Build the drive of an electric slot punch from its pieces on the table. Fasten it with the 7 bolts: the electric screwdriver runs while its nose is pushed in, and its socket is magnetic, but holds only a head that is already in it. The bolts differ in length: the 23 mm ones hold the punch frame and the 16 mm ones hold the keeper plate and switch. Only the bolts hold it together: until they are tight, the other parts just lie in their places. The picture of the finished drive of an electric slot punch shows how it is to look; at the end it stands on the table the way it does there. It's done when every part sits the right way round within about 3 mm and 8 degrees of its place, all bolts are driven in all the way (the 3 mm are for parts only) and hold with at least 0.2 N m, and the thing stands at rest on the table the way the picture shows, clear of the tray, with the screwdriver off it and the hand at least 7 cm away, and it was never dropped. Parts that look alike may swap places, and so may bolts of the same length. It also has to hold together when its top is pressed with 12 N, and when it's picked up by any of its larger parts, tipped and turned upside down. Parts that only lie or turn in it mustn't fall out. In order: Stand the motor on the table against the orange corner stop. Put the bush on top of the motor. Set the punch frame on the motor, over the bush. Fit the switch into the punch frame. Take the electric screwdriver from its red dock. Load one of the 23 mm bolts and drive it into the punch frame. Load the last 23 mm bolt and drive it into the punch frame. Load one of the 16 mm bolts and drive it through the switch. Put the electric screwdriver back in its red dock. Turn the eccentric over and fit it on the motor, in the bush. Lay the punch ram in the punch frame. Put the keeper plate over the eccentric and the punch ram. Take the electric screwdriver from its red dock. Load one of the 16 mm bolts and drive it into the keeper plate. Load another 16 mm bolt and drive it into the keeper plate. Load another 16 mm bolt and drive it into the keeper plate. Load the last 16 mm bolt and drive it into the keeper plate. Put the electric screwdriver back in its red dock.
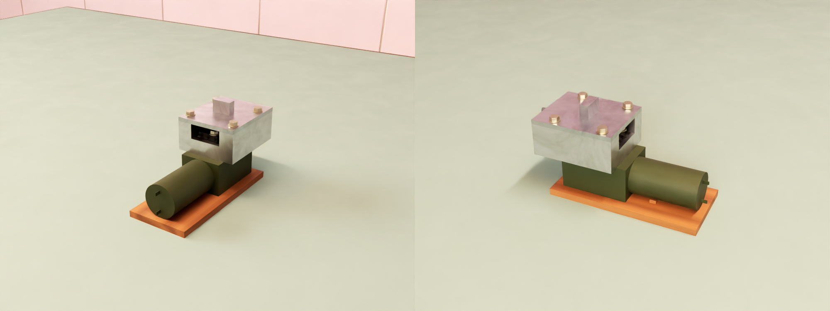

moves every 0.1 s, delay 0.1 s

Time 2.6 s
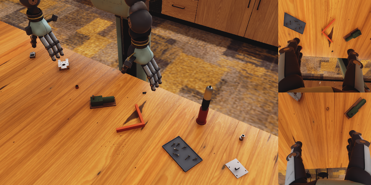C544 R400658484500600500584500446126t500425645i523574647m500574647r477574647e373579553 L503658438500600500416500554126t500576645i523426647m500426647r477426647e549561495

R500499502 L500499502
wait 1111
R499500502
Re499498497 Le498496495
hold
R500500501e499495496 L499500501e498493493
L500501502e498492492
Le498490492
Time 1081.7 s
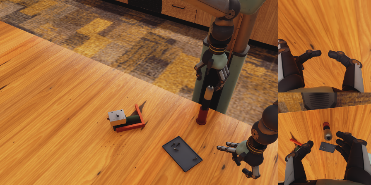C544 R573669446500600501584500445063t500459645i523539647m500539647r477539647e508566456 L599717374497600505546506412016t500518629i523399631m500484630r477398629e652592388

hold
hold
L500499501
hold
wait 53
R500502502
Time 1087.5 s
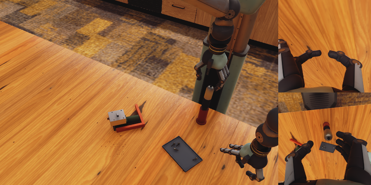C544 R573669446500600501584500445063t500459645i523539647m500539647r477539647e508566456 L600717373497600505547505412016t500518629i523399631m500484630r477398629e653592388

R501506501499500501500
R502512501498500502500
R502518502498500502500t500501500i500499500m500499500r500499500
R501522502498500502500
R499524501
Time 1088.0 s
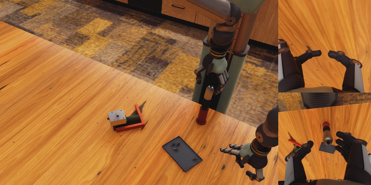C544 R574677446497600498584501445062t500459645i523539647m500539647r477539647e512571455 L600717373497600505547505412016t500518629i523399631m500484630r477398629e653592388

R499526501t500503500i500499500m500499500r500499500
R499527501t500507500i500497500m500497500r500497500
R499526501t500512498i500494499m500494499r500494499
R499525501t500515498i500491499m500491499r500491499
R500519501t500498500i500499500m500499500r500499500 L500499502
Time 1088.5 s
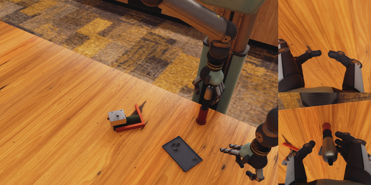C544 R573692446497600498584502445048t500469644i523534646m500534646r477534646e514582455 L600717373497600505547505412016t500518629i523399631m500484630r477398629e653592388

R499513501t500494501
R500506501
Rm500502500
R500500502r500501500
hold
hold
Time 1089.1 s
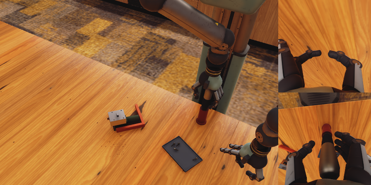C544 R573696446497600498584501445055t500463645i523535646m500536646r477535646e514585455 L600717374497600505547505412016t500518629i523399631m500484630r477398629e653592388

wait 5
R500501501
R500503501e502499499
R500505501
R500504501
R500505501
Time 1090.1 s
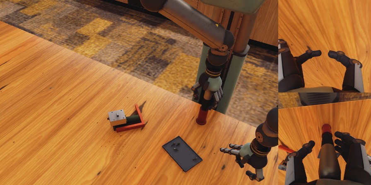C544 R573697445497600498584501445055t500463645i523535646m500536646r477535646e515585455 L600717374497600505547505412016t500518629i523399631m500484630r477398629e653592388

R500499501
hold
hold
hold
R500500502
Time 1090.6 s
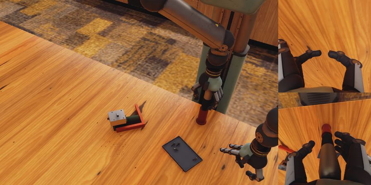C544 R573697445497600498584501445055t500463645i523535646m500536646r477535646e515585455 L600717373497600505547505412016t500518629i523399631m500484630r477398629e653592388

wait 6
R500501501
Rt500503500i500497500m500497500r500497500
Rt500505500i500495500m500495500r500495500
hold
Rt500505500i500495500m500495500r500495500
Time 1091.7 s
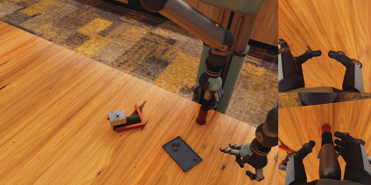C544 R573697445497600498584501445050t500465645i523533647m500533647r477533647e515585455 L600717374497600505547505412016t500518629i523399631m500484630r477398629e653592388

Rt500505500i500495500m500495500r500495500
Rt500505500i500495500m500495500r500495500
Rt500505500i500495500m500501500r500495500
Rt500505500i500495500m500501500r500495500
Rt500505500i500495500r500495500
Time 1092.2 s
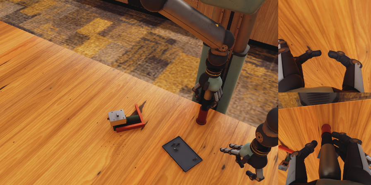C544 R573697445497600498584501445041t500472645i523526646m500531647r477526647e515585455 L600717374497600505547505412016t500518629i523399631m500484630r477398629e653592388

Rt500505500i500495500r500495500
Rt500505500i500495500r500495500
Rt500504500i500495500r500495500
Rt500504500i500495500r500495500
Rt500504500i500495500r500495500
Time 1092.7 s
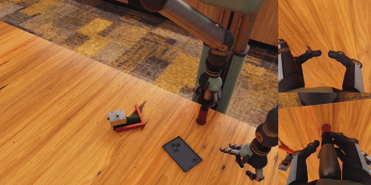C544 R573697445497600498584501445036t500478645i523519646m500531647r477519647e515585455 L600717374497600505547505412016t500518629i523399631m500484630r477398629e653592388

Rt500504500i500495500r500495500
Rt500504500i500495500r500495500
Rt500504500i500495500r500495500
Rt500504500i500495500r500495500
Rt500504500i500495500r500495500
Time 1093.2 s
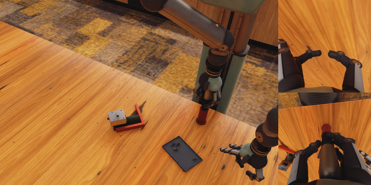C544 R573697445497600498584501445031t500483645i523513647m500531647r477512647e515585455 L600717374497600505547505412016t500518629i523399631m500484630r477398629e653592388

Rt500499500i500494500r500495500
Ri500494500r500495500
Rt500501500i500496499r500498500
Rt500509497i500495497m500495499r500497498
Rt500518493i500491495m500490498r500494496
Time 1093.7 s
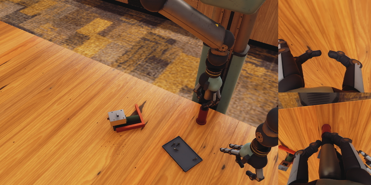C544 R573697445497600498584501445031t500483645i523509648m500531647r477506647e515585455 L600717374497600505547505412016t500518629i523399631m500484630r477398629e653592388

Rt500525488i500488494m500486497r500490495
Ri500491496
Rm500484496r500495498
Ri500499500m500480495r500499500
Ri500501501
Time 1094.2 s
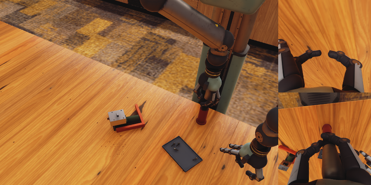C544 R573697446496600498584502445026t500488644i523500643m500532647r477499643e515585455 L600717374497600505547505412016t500518629i523399631m500484630r477398629e653592388

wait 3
R501499500
R502497500
R502493501
R502487501
R501479501
R500473502t500520489m500479494
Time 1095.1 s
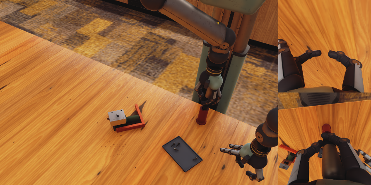C544 R573692445497600498584502445026t500489644i523501644m500532647r477499643e514582454 L600717373497600505547505412016t500518629i523399631m500484630r477398629e653592388

R501469502m500478494
R499466502t500520489
R500466502i500500501e496476500
R501470502
R501476502
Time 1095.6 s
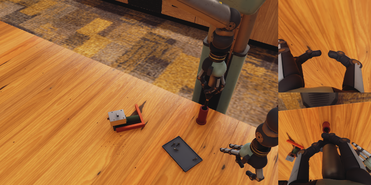C544 R574675446497600497584501445026t500489644i523501645m500532647r477499643e512571455 L600717374497600505547505412016t500518629i523399631m500484630r477398629e653593388

R501484502i500499500
R500491502r500500501
hold
hold
Rt500521489m500477494r500498500
Rr500498499
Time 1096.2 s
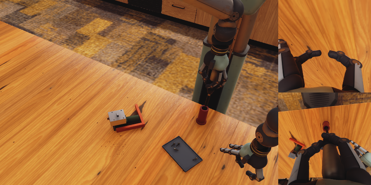C544 R574671446497600498584502445025t500489644i523501645m500533647r477499644e511568455 L600717373497600505547505412016t500518629i523399631m500484630r477398629e653592388

hold
hold
hold
Rr500499500
Rm500477493
hold
Ri500500501
Rt500520489m500476493
Ri500499500
Ri500499499
Rr500499499
hold
hold
hold
hold
Ri500501500
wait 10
Ri500501501r500500501
hold
hold
Rr500499499
hold
hold
hold
hold
Rm500475492
hold
hold
hold
hold
hold
hold
hold
hold
hold
Rr500500501
hold
hold
Rr500499499
hold
hold
hold
hold
hold
hold
Ri500501501
hold
hold
Rr500501500
hold
hold
hold
hold
R498498502 L498499502
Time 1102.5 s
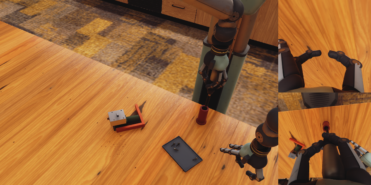C544 R574671446497600498584502445026t500490644i523502646m500533646r477500644e511568455 L600717373497600505547505412016t500518629i523399631m500484630r477398629e653592388

R494496504 L495499505
R488494506 L489499509
R480490510 L481500514
R472487514e475481514 L473501520
R464485518e472469518 L465502526e471508502
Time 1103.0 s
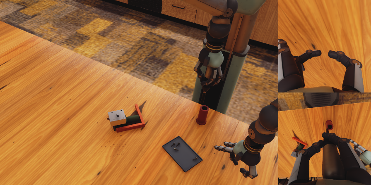C544 R566668450497600498584501445026t500490644i523502646m500533646r477500644e503564459 L592718379497600505547505412016t500518629i523399631m500484630r477398629e648595388

R459483520 L459503529
R457482520t500519490r500500501e460480531 L458502527
R455483521 L458503528
R455481520 L458502527
R456480519e462482546 L459503529
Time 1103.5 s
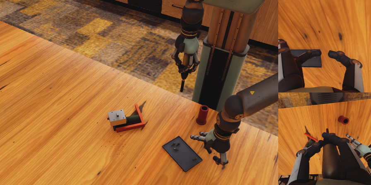C544 R542659460497600497584501445026t500490644i523502646m500533646r477500645e482552477 L569720393497600505547505412016t500518629i523399631m500484630r477398629e629600391

R457480519 L458503530
R459481520 L458502529e458508515
R457481520 L461503527
R460483518e477492556 L468504522
R467485515r500499499 L476506517
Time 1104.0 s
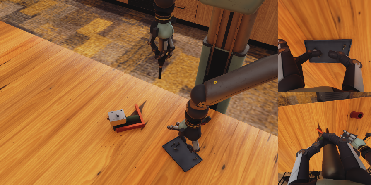C544 R518649470497600497584501445025t500490644i523502646m500533646r477500645e465545507 L548722408498600505547505412016t500518629i523399631m500484630r477398629e609605399

R475488511 L484506511
R485492507 L493505504
R493495503 L499503501
R498497501r500500501
hold
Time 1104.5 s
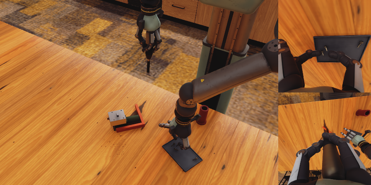C544 R510646473497600497584501445025t500490644i523502646m500533646r477500644e462545519 L543725411498600505547505412016t500518629i523399631m500484630r477397629e604607403

hold
Ri500500499r500499499 L501499500
hold
hold
Ri500501501
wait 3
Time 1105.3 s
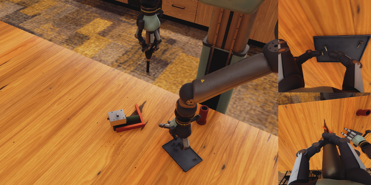C544 R509646473497600498584501445025t500490644i523502646m500533646r477500644e462545519 L543725410497600505547505412016t500518629i523399631m500484630r477397629e604607403

hold
Ri500499500
hold
Rt500518490
hold
hold
Rr500501500
hold
hold
hold
hold
Ri500500499
hold
hold
Ri500501500
Ri500501501
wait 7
Lt500498500i500498498m500501501
L502501500t500498499m500502499r500501501
L502503500t500496498i500501500m500506497r500503503
L502504500t500494497i500503503m500510495r500506505
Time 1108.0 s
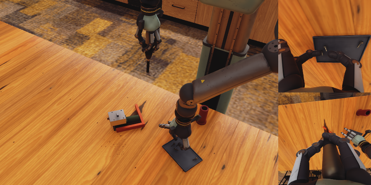C544 R509646473497600498584501445025t500490644i523503646m500533646r477500644e462545519 L543726410498600505547505412013t500516628i523401632m500486630r477398630e604608403

L502504500t500492496i500505504m500511494r500507506
L502504500i500506504m500508496r500507505
L501503500500500500500t500502502i500495495m500494504r500495496
L501501500i500492493
hold
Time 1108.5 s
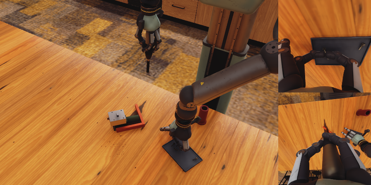C544 R509646473497600498584501445025t500490644i523503646m500533646r477500644e462545519 L543728410498600505547505412004t500512627i523402633m500490629r477400632e603609404

Li500495496
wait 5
Rr500501501
L502500500
L502501500
Rr500499500 L502502501
L501503501
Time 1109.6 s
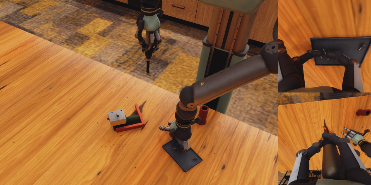C544 R509646473497600498584501445025t500490644i523503646m500533646r477501645e462545519 L543728410498600505547505412010t500514629i523397629m500487630r477399631e603610404

L501503501
L501502501
L502501501
Rt500518491 L502499501t500501501
hold
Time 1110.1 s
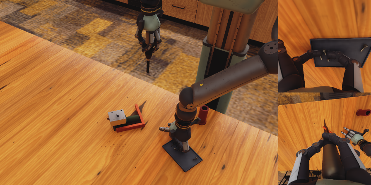C544 R510646473497600498584501445025t500490644i523503646m500533646r477500645e462545519 L543730410498600504547505412010t500514628i523397629m500487630r477399631e603610405

L501499500
Ri500499500 Lt500501501
hold
Rt500519490m500474492
Lt500501501
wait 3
Lt500498500m500502500
Lt500495500m500504500
Lm500505500
Lt500496500m500505500
Lt500496500m500505500
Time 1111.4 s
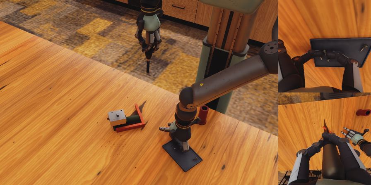C544 R509646473497600498584501445025t500490644i523502646m500533646r477500645e462545519 L543729410498600505547505412003t500511629i523397629m500491630r477399631e603610405

Lm500505500
Lt500496500
Lt500498498i500502502m500505497r500499499
Li500504503r500501501
Li500505504
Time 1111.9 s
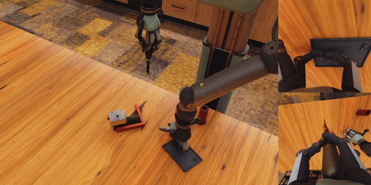C544 R510646473497600498584501445025t500490644i523502646m500533646r477500645e462545519 L543729410498600505547505412000t500509629i523398629m500494631r477399631e603610405

Lr500502501
Lt500496498i500504503m500506497r500502502
Lt500495497i500504504m500507496r500502502
Li500505504r500505504
Lt500494497i500504503m500508496r500503502
Li500502501m500509495
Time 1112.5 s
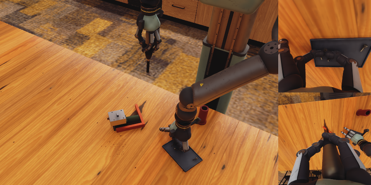C544 R509646473497600498584501445025t500490644i523502646m500533646r477500645e462545519 L543729410498600505547505412000t500510629i523406636m500494630r477404635e603610405

L502498500t500493496i500503502m500510494r500499499
L501496500i500504503m500511494r500498499
Rr500499499 L501491500t500493495i500507504m500512493r500499499
L501485500i500507504m500511493r500501500
L501483500t500494496r500502502
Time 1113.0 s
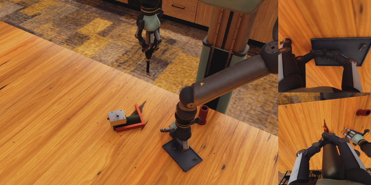C544 R509646473497600498584501445025t500490644i523502646m500533646r477500645e462545519 L543727410498600505547505412000t500509629i523412640m500494631r477408638e604608403

Rr500499500 L501485500i500506503m500509494r500506504
L501491501t500495497i500506503r500507504
L501496501i500506503m500509495r500505503
Li500504502r500504502
Rt500518491 Lm500508495r500504502
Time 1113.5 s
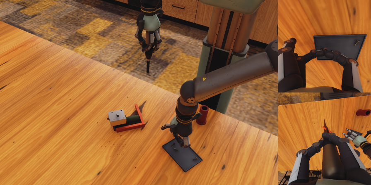C544 R510646473497600498584501445025t500490644i523502646m500533646r477500645e462545519 L543722410498600505547505412000t500509629i523420644m500494631r477415642e605606402

hold
Lr500504502
Lr500503501
Li500501500
Lr500502501
Lr500502501
hold
hold
hold
hold
hold
hold
hold
Lt500496497
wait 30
R502498500
R503498497 L502499499502498500500
R505499492 L502498496504496501500
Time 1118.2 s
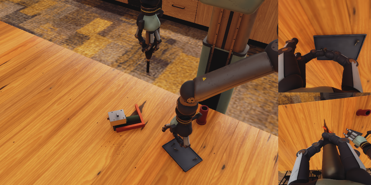C544 R510646473497600498584501445025t500490644i523502646m500533646r477500645e462545518 L543722410498600505547505412000t500509629i523423645m500494631r477422645e605606401

R507500483 L503498492507493502500
R509500474 L504497489511489503500
R511501465501500499500 L505496486515485505500
R513502459 L505496485517483506500
R514502457 L505496484518481505500
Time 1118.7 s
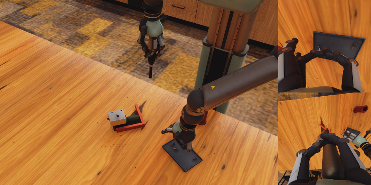C544 R513647460498600499584501445025t500490644i523502646m500533646r477500645e467545503 L544721405489597523562525426000t500509629i523423645m500494631r477422645e614608399

R515502457e520500461 L505495486519480505500
R514502457 L504495488519481506500
R513502456500500499500 L504495490519481506500
R512502456 L503495493519480506500
R512502458500500499500 L502495497519480506500
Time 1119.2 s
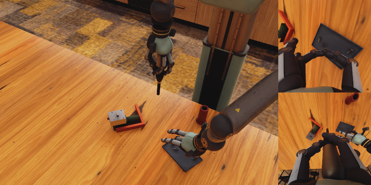C544 R520650435499600500584501445025t500490644i523502646m500533646r477500645e478547483 L545718398467582547579552466000t500509629i523423645m500494631r477422645e620614400

R512503459e526505469 L502496499520481506500
R512503461500500500500 L502495500519481505500
R510502466 L501495501519481505500
R508501474 L502496501519481506500e510517509
R505501483 L501495502518480506500
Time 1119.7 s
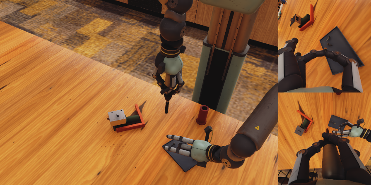C544 R527652414499600501584501445025t500490644i523502646m500533646r477500645e491550469 L545716397440557556576563517000t500509629i523423645m500494631r477422645e625622404

R503499490499500499500 L502495503518480505500
R502498496 L501495504519480506500
L500495505519481506500
L499496505519481505500
L498495507519481506500
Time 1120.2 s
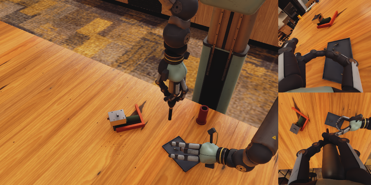C544 R528652409500600500584500445025t500490644i523502646m500533646r477500645e493551468 L545713397416531545554555564000t500509629i523423645m500494631r477422645e636634412

L498495510519481506500
L498495512519480506500t500496498
L497495515519480506500
L496495517518480505500
R499498501500500500500 L494495518518481505500
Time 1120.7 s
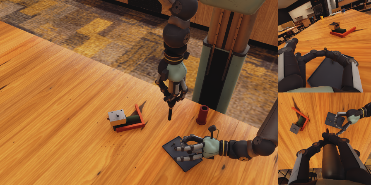C544 R528652409500600500584500445025t500490644i523502646m500533646r477500645e493551468 L543711402402510518520529593000t500509629i523423645m500495630r477422645e650649434

L493495517517481506500
L491496514515484505500
R500499502 L489497510511488503500t500495497
L488498507507492502500
L488498505505495502500
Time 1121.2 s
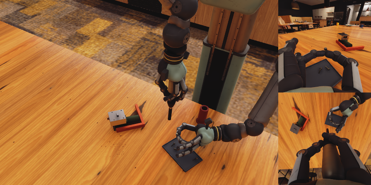C544 R528652409500600501584501445025t500490644i523502646m500533646r477500645e493551467 L538709408400501491491503600000t500509629i523423645m500495630r477422645e650656457

L491498502502497501500
L493499502
hold
hold
hold
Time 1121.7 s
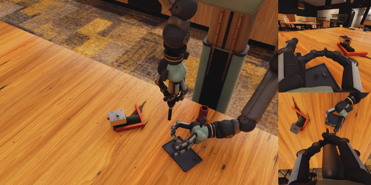C544 R528653409500600501584501445025t500490644i523502646m500533646r477500645e493551467 L535709408401500488488500599000t500509629i523423645m500495630r477422645e648657458

hold
hold
hold
hold
hold
L500499501
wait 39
Rr500498499
Rm500475492
hold
hold
Ri500499499
hold
hold
hold
hold
hold
hold
hold
hold
hold
hold
hold
hold
hold
hold
hold
hold
hold
Ri500500501
hold
hold
R501499501i500499499
R502503501500501500500
R503509501500503500500
R505518500501504500500
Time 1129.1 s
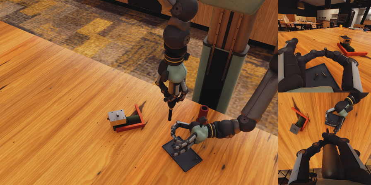C544 R528655409500600501582501443025t500490644i523502646m500533646r477500645e493552467 L535709408401500488488500599000t500509629i523423645m500495630r477422645e648657458

R506524500501505501500e509516490
R507525500500506501500
R506522500500505500500
R505517501500504500500
R502510501
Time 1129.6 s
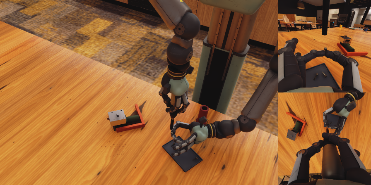C544 R531668408499600502577502436025t500490644i523502646m500533646r477500645e497561462 L535709408401500488488500599000t500509629i523423645m500495630r477422645e648657458

R501503502500501500500
hold
hold
hold
hold
hold
Ri500500501
hold
hold
Ri500499499
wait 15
Ri500500501
hold
hold
Ri500499499
Rr500499500 Lm500507496
hold
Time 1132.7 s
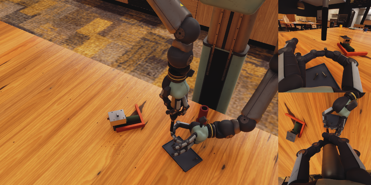C544 R532669408499600503576503435025t500490644i523502646m500533646r477500645e497562462 L535709408401500488488500599000t500509629i523423645m500495630r477422645e648657458

hold
hold
hold
hold
hold
hold
Rr500498499
hold
hold
hold
hold
hold
hold
hold
Ri500501500
hold
hold
Ri500499500
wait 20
Lt500495496
hold
hold
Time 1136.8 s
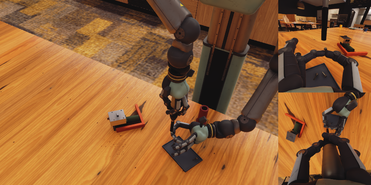C544 R532669408499600503576503435025t500490644i523502646m500533646r477500645e497562462 L535709408401500488488500599000t500509629i523423645m500495631r477422645e648657458

R501500502
R501502504499502499500
R501505506499503499500
R501507507498504499500
R501508506498504499500
